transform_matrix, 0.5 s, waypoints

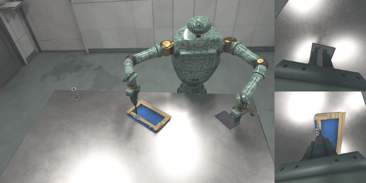R 527 -479 198, 0 0 -100, -88 48 0, 35. L 607 230 50, 0 1 -100, 55 -84 -1, 16. Base. Camera 1646 -253 1282, -74 -13 -66, -8 99 -11
right matrix: -0.478 -0.878 -0.001 0.527 -0.878 0.478 -0.003 -0.479 0.003 -0.001 -1.000 0.198; gripper: 0.035
left matrix: 0.837 0.547 -0.002 0.607 0.547 -0.837 0.013 0.230 0.005 -0.012 -1.000 0.050; gripper: 0.016
base: 0.000 0.000 0.000

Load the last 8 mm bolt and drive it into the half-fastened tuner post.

right matrix: -0.478 -0.878 0.000 0.527 -0.878 0.478 -0.003 -0.479 0.003 -0.001 -1.000 0.199; gripper: 0.025
left matrix: 0.701 0.713 0.000 0.597 0.713 -0.701 0.010 0.224 0.007 -0.007 -1.000 0.014; gripper: 0.011
